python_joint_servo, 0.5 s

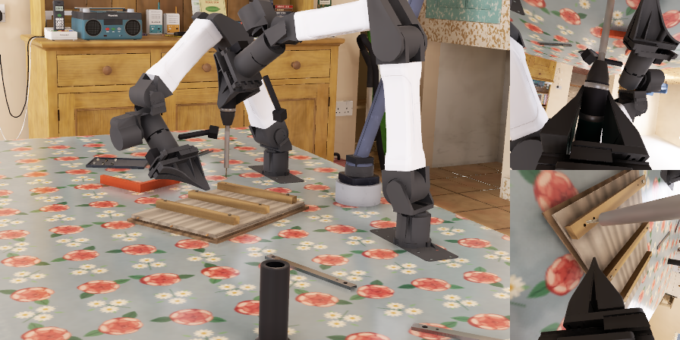R joints 14 28 104 59 47 -7, 314 -123 32, -28 64 -71, -17 70 69, 0. L joints 65 7 94 23 87 -3, 257 -142 208, 30 -78 -55, 93 36 1, 34. Camera 938 1542 473, -40 -89 -22, -92 40 2
right.servo_j([0.236, 0.482, 1.810, 1.024, 0.812, -0.124])
right.gripper.move(0.000)
left.servo_j([1.138, 0.124, 1.639, 0.395, 1.520, -0.045])
left.gripper.move(0.034)

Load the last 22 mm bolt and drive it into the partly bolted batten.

left.servo_j([1.129, 0.111, 1.675, 0.376, 1.514, -0.045])
left.gripper.move(0.024)
